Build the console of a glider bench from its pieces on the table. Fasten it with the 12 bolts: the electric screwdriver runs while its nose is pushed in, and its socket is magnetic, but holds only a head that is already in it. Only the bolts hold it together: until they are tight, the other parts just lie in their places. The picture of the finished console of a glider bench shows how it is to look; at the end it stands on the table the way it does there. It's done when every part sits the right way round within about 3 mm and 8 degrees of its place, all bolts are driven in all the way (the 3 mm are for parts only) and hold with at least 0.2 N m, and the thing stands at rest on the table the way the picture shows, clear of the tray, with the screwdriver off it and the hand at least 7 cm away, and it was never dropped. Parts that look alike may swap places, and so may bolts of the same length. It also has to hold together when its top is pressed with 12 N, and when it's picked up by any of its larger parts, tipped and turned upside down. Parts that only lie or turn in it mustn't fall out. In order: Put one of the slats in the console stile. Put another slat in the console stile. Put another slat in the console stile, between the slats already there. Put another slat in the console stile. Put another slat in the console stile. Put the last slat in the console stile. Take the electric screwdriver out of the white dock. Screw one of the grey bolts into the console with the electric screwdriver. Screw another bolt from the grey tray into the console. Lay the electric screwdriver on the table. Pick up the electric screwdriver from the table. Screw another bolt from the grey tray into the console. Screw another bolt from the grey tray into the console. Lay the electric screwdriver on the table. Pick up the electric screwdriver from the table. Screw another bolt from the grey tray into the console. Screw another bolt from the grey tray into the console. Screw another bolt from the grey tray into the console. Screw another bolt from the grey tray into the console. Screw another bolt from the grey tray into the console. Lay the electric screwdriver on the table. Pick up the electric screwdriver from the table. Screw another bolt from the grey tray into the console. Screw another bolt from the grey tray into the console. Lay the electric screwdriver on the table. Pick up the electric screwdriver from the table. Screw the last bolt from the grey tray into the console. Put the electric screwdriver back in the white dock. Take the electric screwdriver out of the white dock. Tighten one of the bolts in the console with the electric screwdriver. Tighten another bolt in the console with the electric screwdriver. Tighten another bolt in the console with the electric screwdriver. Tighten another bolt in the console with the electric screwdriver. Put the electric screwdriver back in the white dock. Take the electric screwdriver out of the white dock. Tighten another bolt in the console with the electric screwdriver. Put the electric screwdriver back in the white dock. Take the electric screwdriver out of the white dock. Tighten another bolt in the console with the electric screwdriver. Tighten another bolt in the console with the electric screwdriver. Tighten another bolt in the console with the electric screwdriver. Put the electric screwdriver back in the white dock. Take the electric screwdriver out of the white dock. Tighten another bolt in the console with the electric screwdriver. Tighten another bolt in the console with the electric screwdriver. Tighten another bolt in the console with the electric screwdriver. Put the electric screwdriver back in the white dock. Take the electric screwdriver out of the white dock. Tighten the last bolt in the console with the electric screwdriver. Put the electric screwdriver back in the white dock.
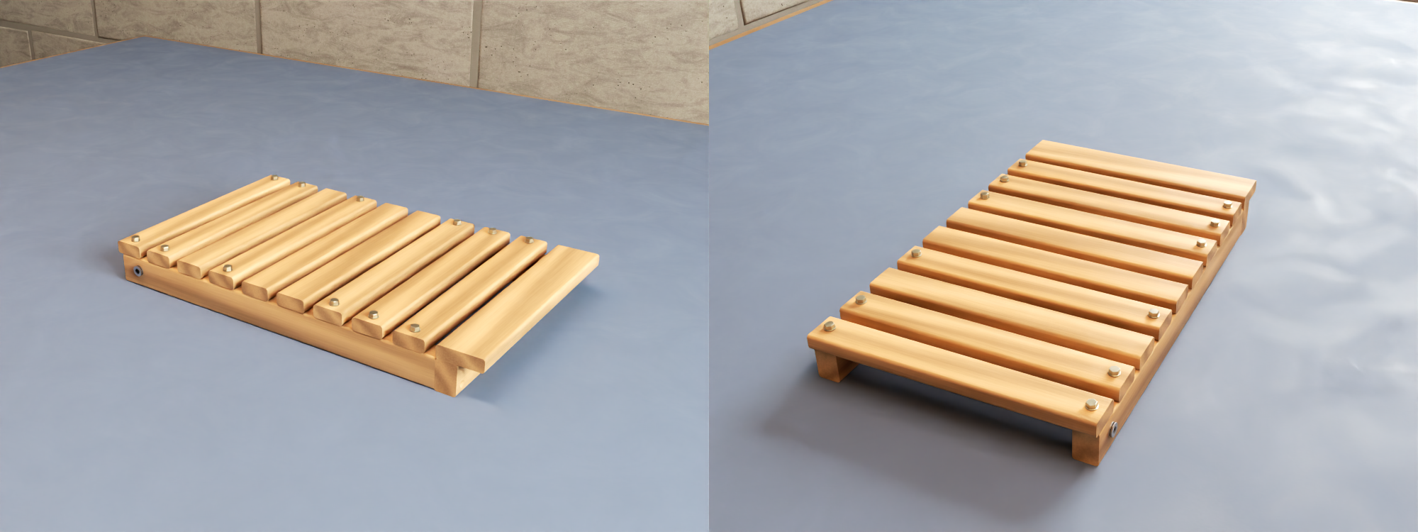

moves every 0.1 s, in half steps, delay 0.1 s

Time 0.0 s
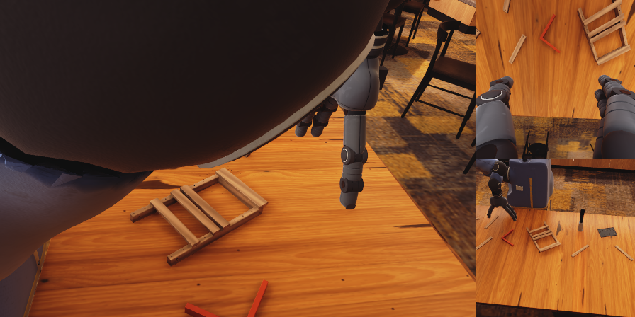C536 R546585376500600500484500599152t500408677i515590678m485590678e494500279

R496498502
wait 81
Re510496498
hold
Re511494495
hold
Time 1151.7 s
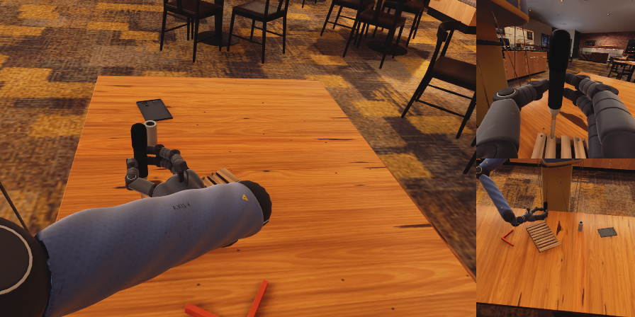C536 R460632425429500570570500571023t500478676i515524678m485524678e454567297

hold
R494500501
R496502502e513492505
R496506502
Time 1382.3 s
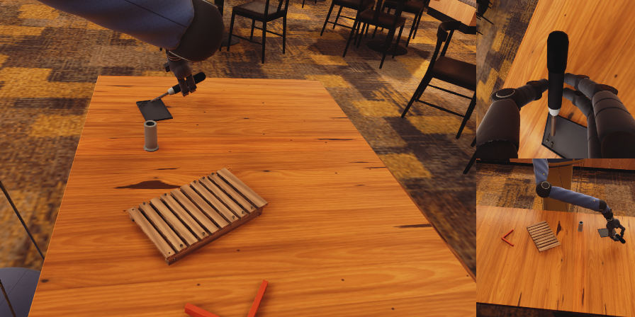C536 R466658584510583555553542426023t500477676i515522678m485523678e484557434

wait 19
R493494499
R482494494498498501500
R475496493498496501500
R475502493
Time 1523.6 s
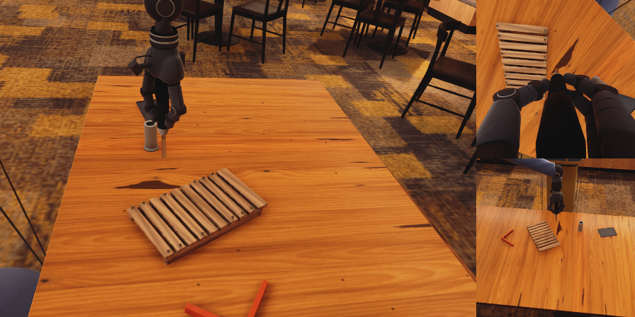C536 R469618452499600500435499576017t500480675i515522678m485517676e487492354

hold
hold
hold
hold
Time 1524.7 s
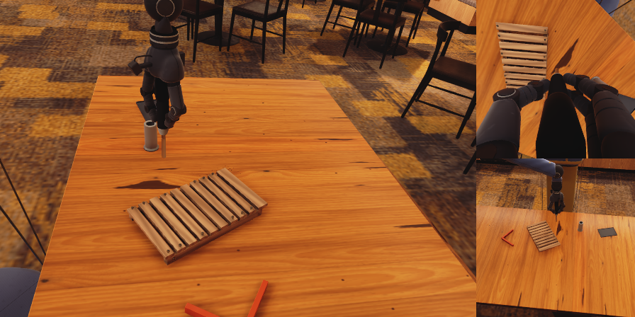C536 R469618452499600500435500576017t500480675i515522678m485517676e487492354

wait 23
R496500491501500502500
R492508471504500505500
R487518445509500507500
R484530417513500510500
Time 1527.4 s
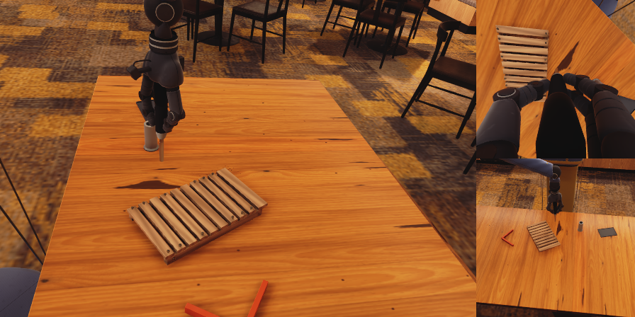C536 R468620446496600503435495576017t500480675i515522678m485517676e485495344

R482536401516502513500e460540350
R481536399516502513500
R481534404514500513500
R480534413514500513500
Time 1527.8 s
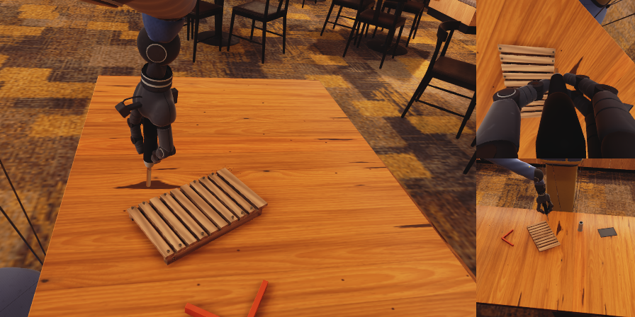C536 R465628427489598513436482575017t500480675i515522678m485517676e478502320

R484528431513500510500e446526399
R489522455507500506500
R494512476503500503500
hold
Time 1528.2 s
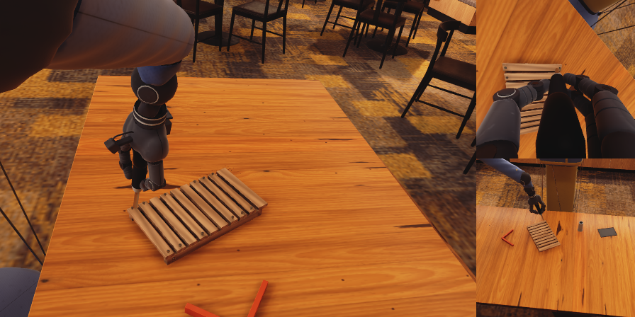C536 R462635413482596521438472573017t500480675i515522678m485517676e467508297

hold
hold
hold
hold
hold
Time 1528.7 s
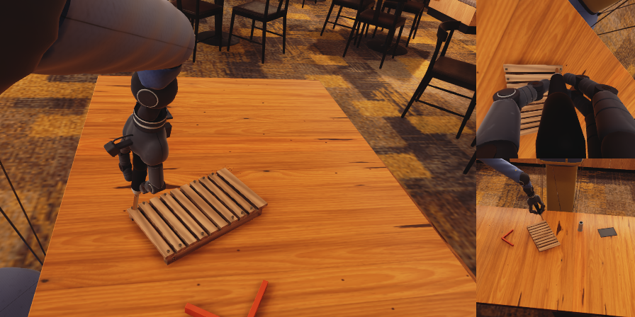C536 R462635413482596521438472573017t500480675i515522678m485517676e466508297

hold
hold
hold
hold
R498496501
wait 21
R495498509498500501500
R491502515
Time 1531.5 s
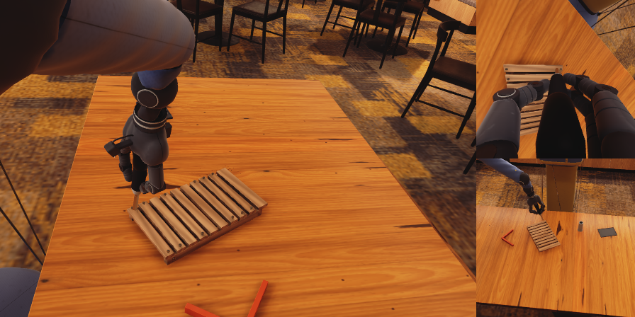C536 R462635413482596521438472573017t500480675i515522678m485517676e466508297

R490504517499500503500
R491504515
R495500509498500501500
hold
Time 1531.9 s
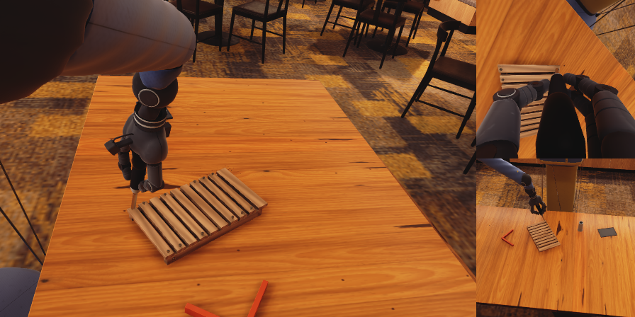C536 R461637416481596521438472573017t500480675i515522678m485517676e468510300

hold
hold
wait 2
R498498501
R496500502
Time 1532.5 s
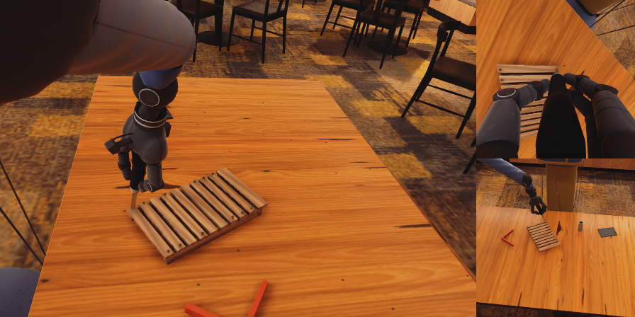C536 R461637416481596520438472574017t500480675i515522678m485517676e469510301

R496502502
R497502503
R497502503
R495500504
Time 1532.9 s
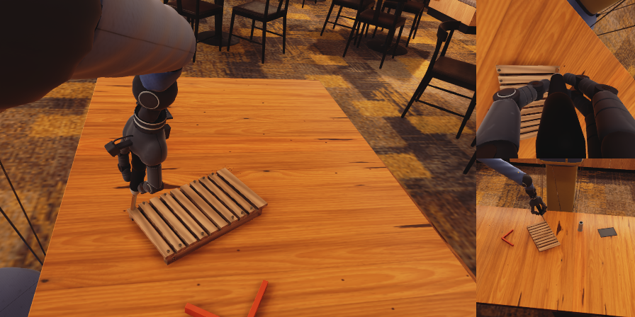C536 R460638416481596520438472574017t500480675i515522678m485517676e469511301

R494498507
R492498508
R492500508
hold
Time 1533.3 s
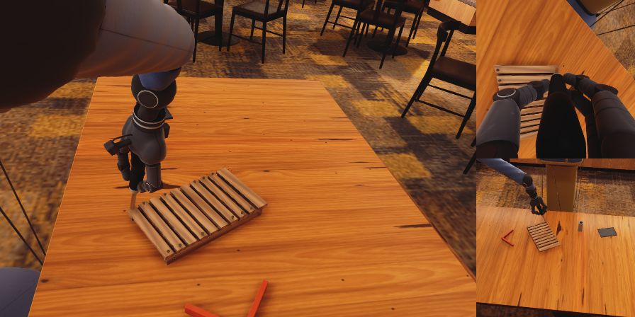C536 R460638417481596520438472574017t500480675i515522678m485517676e469511302

R491498508496500495500
R481494521484500487500
R472492531474500480500
R470494537470500476500e559478634
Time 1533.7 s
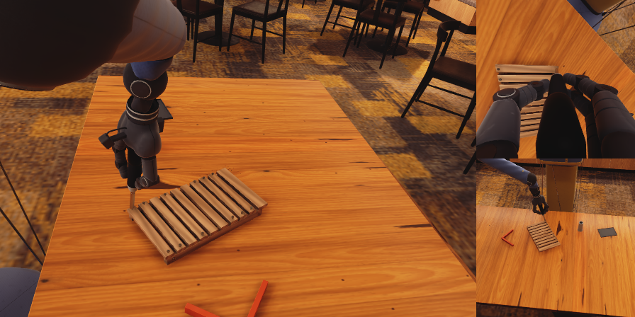C536 R457637420489599510436485576017t500480675i515522678m485517676e476509315

R476496530476500480500
R487498514487498490500
hold
R498500496500500500500
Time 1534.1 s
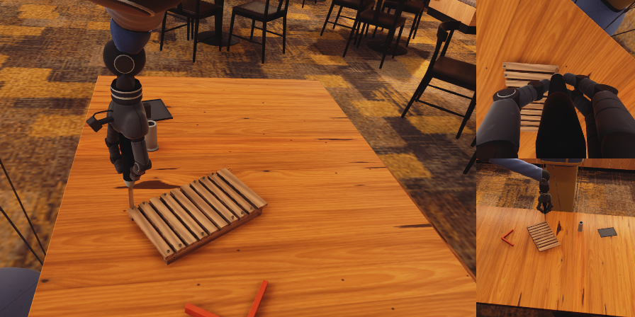C536 R454637424498600499435500576017t500480675i515522678m485517676e482506330

hold
hold
hold
hold
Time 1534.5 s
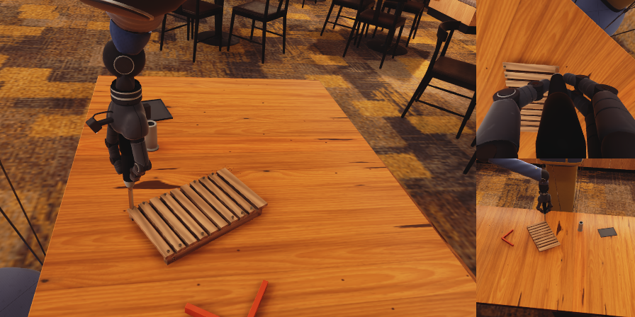C536 R454637423498600500435499576017t500480675i515522678m485517676e482506330

R498502501
R498506501i500482493
R498512501
R496514502
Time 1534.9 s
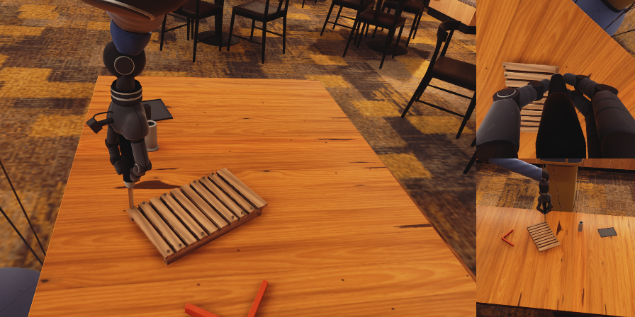C536 R454637424498600499435499576017t500480675i515522678m485517676e482507330

R498514501i500482494
R497518499
R496520495
R493520499
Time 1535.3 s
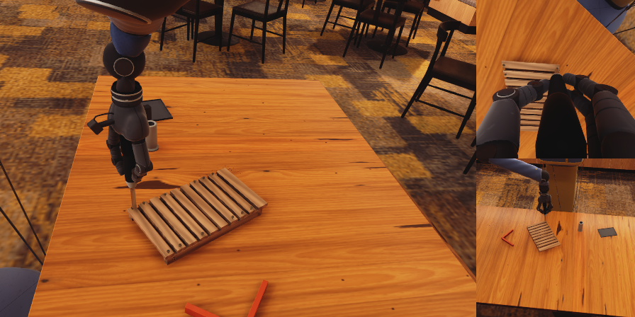C536 R455638424499600500435500576017t500480675i515521677m485516676e482508330

R494522502
hold
hold
hold
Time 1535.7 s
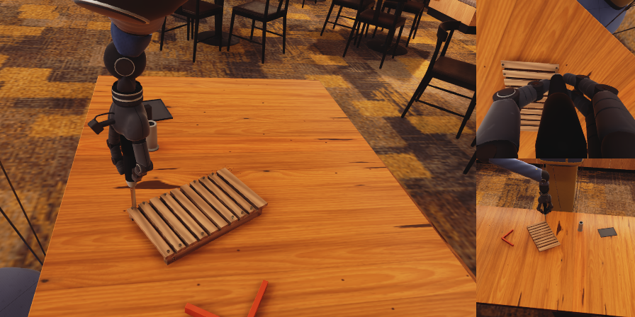C536 R455638424499600500435499576017t500480675i515521677m485517675e482508330

hold
hold
hold
hold
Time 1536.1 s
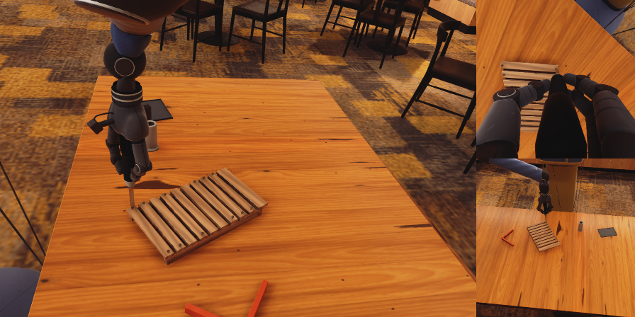C536 R455638425499600500435499576016t500481675i515522677m485517676e482508330

hold
hold
hold
hold
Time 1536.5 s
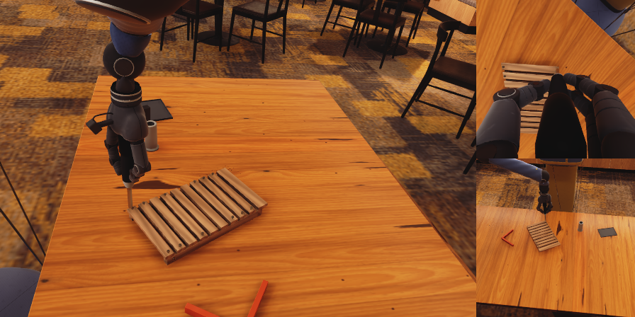C536 R454638424498600500435499576016t500481675i515523678m485517676e482508331

hold
R491524495
hold
R498522505
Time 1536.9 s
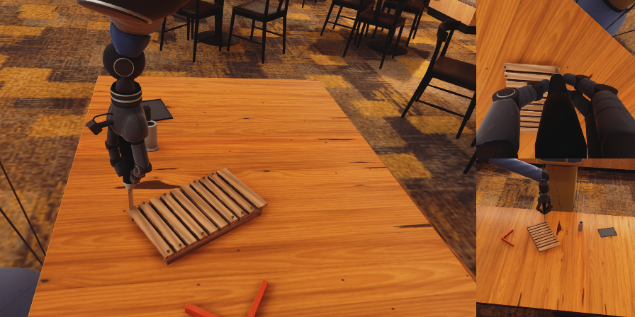C536 R454638424498600499435499576016t500481675i515523678m485517676e482508331

R500522500
hold
hold
hold
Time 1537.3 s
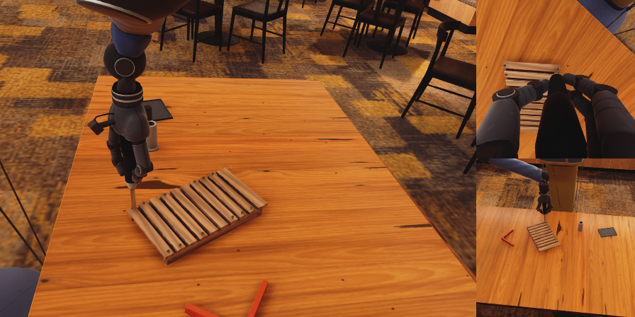C536 R455638423499600499435500576016t500480675i515521677m485515675e482508330

hold
hold
hold
hold
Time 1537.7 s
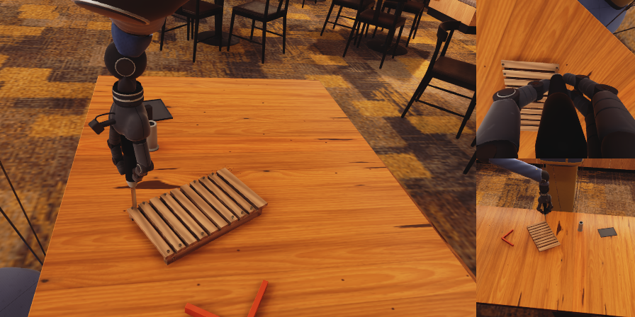C536 R455638424499600499435500576016t500479675i515521677m485515675e482508330

hold
hold
hold
hold
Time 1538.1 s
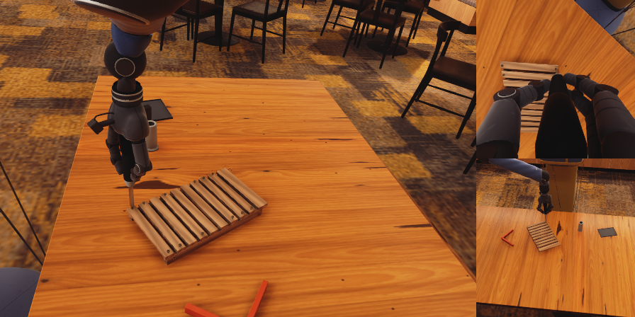C536 R455638425499600500435499576016t500481675i515522678m485516676e482508330

hold
hold
hold
Re433742420
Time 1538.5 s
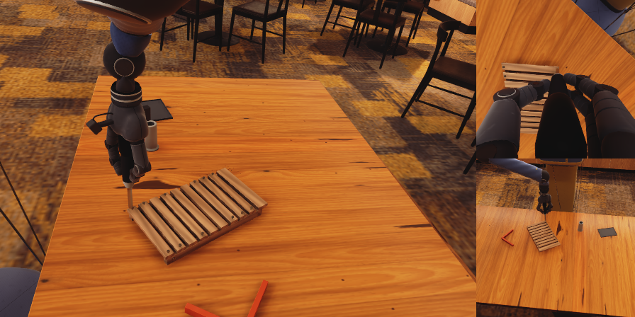C536 R454638424498600500435499576016t500481675i515523678m485517676e482508331

hold
hold
hold
R492500492e487522486
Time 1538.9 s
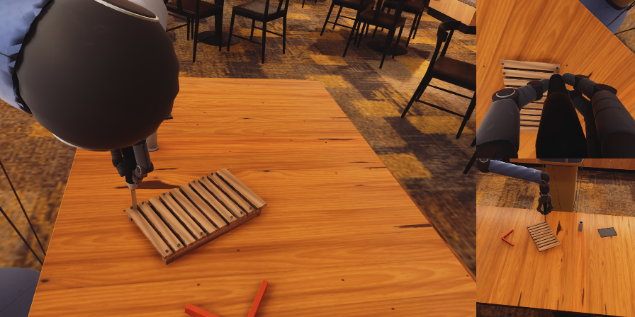C536 R455639424499600500435500576016t500479675i515520678m485515676e474536322

R491484504496500502500e514458512
R493486518487500499500e531450558
R493494529478500499500e547440610
R493496535474498496500e549422640
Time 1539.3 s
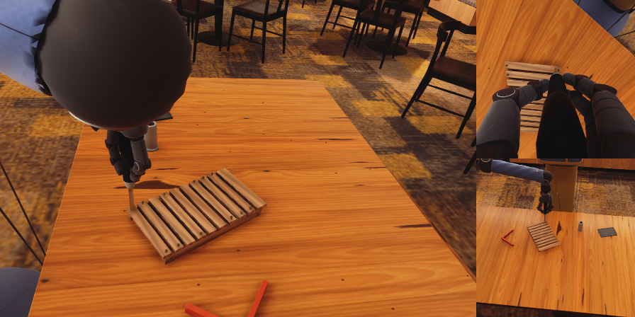C536 R454638426500600490435507576016t500479675i515521678m485515676e481525336

R493498534472498497500e540422650
R492498532472498497500i500483493e526428652
R488502529472498497500e513440653
R491502530474496496500e502446653
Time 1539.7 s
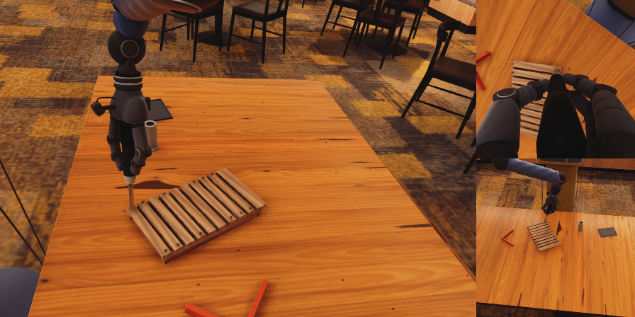C536 R452638432504595470434525571016t500480675i515521678m485515676e488510371

R491506530474496496500e494458648
R493502525479496496500e487468618
R495496515486496497500e488476579
R499482503498500501500
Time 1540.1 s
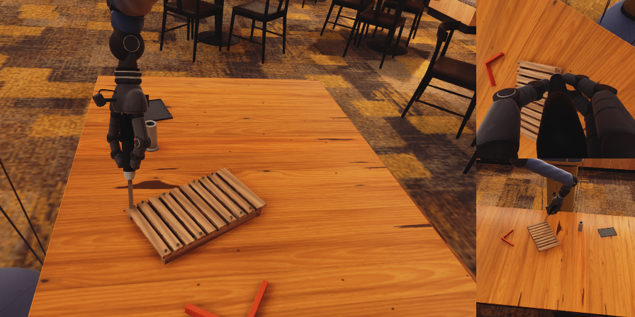C536 R451639436508589455433538564016t500480675i515521678m485515676e485502397

R501474491510502502500
R508474479519502505500
R512482473523504508500
R514488466526504511500i500482493
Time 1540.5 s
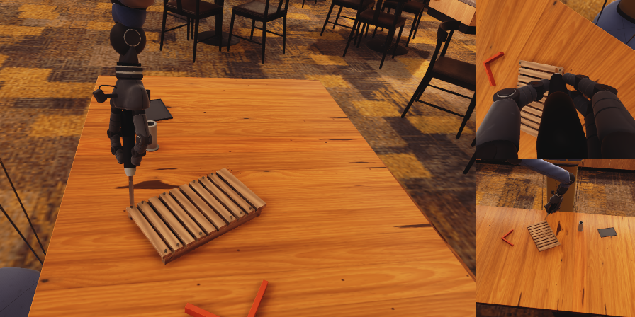C536 R453635434505593463433530568016t500480675i515522678m485515676e487498387

R514490466529504512500e500490346
R514490466529504512500
R516492465529504512500
R514498461529504512500
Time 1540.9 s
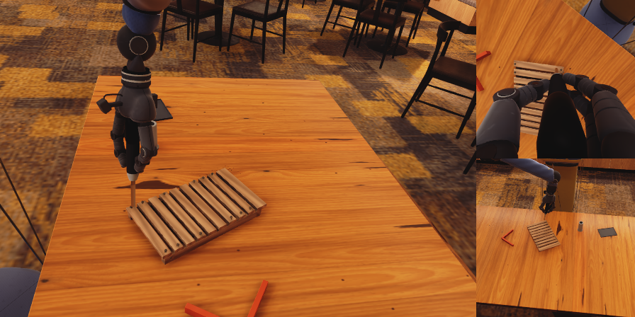C536 R456634427496598483434510574016t500480675i515522678m485515676e487495357

R516498461531504511500
R516500461531504513500
R516500461532504515500
R516502465530504513500t500519492
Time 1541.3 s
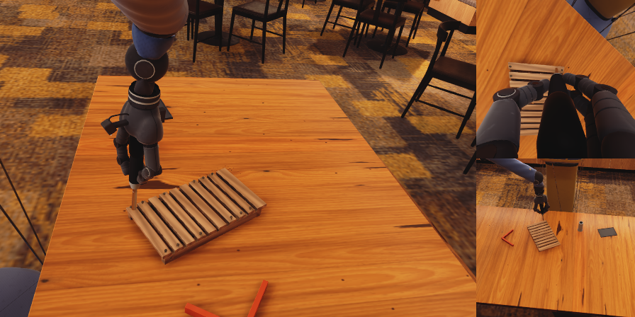C536 R460635417485599508437484576016t500480675i515521678m485515676e476500315

R512506473524504510500
R508506483515502505500
hold
hold
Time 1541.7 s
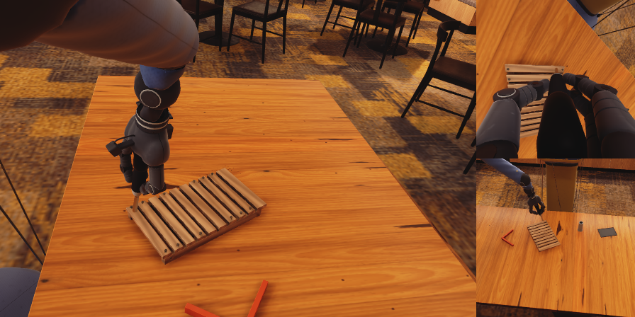C536 R462636413481596520439472574016t500480675i515521678m485515676e469503301

hold
R497496499
hold
hold
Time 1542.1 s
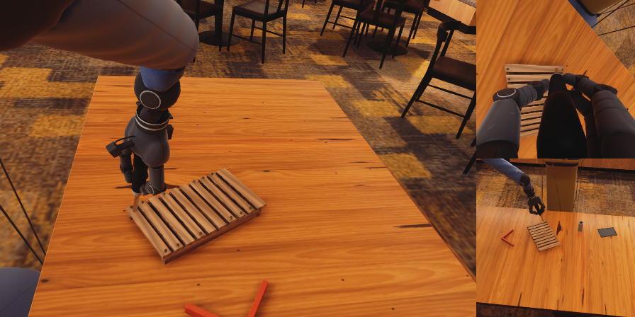C536 R462636413481596520439472574016t500480675i515521678m485515676e468503300

hold
hold
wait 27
R494496507
R489498515501500502500
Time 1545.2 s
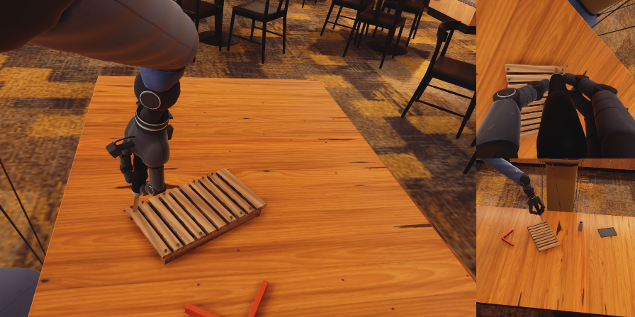C536 R462636413481596520439472574016t500480675i515521678m485515676e468503300

R486498519
R486498519
R490498513
hold
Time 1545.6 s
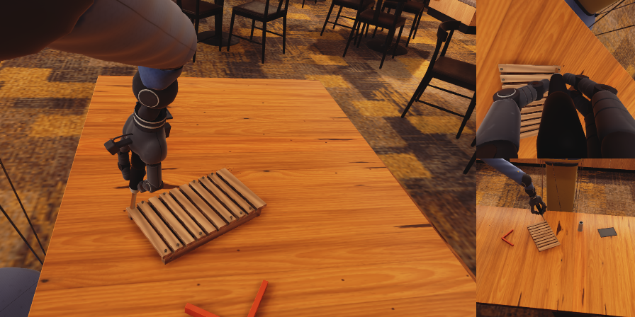C536 R460637417480596521439471574016t500480675i515521678m485515676e470505303

hold
hold
hold
hold
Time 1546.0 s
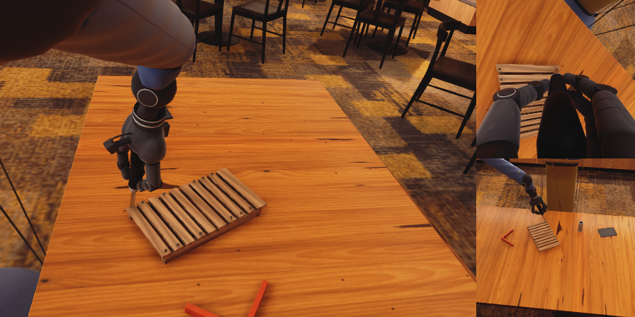C536 R460637417480596521439471574016t500480675i515521678m485515676e470505303

R497496503
R497498503
R497502503
R497502503
R496502502
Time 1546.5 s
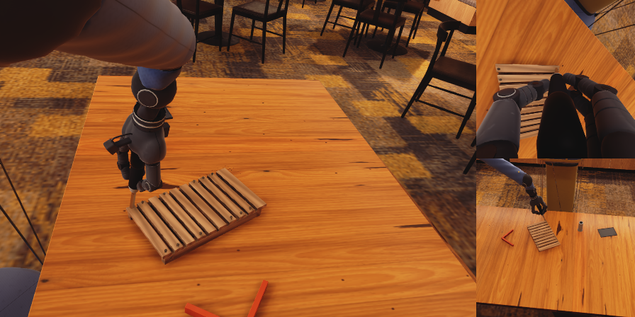C536 R460638417480596521439471574016t500480675i515521678m485515676e470506304

R495500504
R492498506
R492498508
R492498508500500500500
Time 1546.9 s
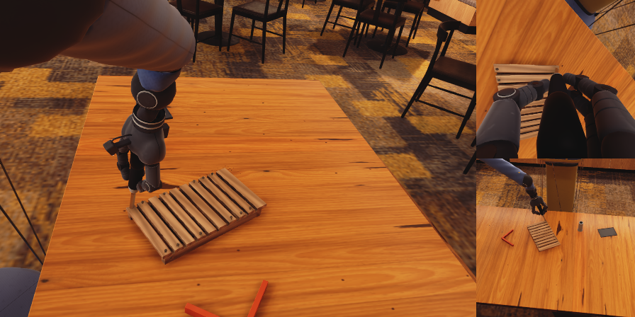C536 R459638418480596521439471574016t500480675i515521678m485515676e470506304

hold
R493498505497500499500
R484494518487500490500
R474492531477498482500e548482597
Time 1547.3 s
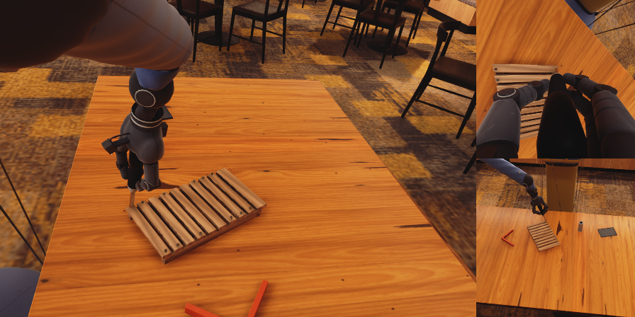C536 R458638418481596520439472574016t500480675i515521678m485515676e471506305

R470494537471498478500
R473494533472498479500e545504622
R484496520
R493500505495500498500
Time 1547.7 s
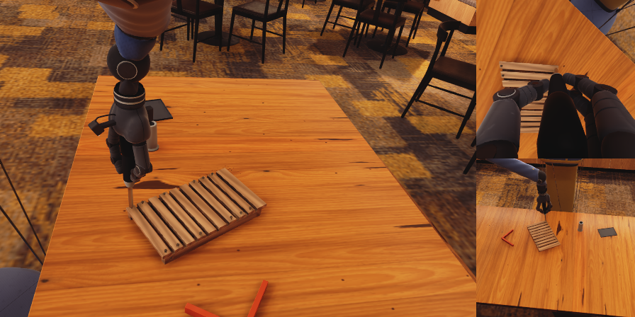C536 R453637425497600501436497576016t500480675i515521678m485515676e482505331

hold
R497500499
Ri500481493
hold
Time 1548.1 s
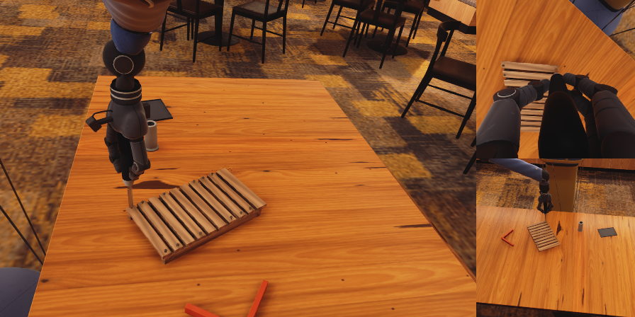C536 R453637425497600500436498577016t500480675i515522678m485515676e482505331

hold
hold
R498504501
R498508501
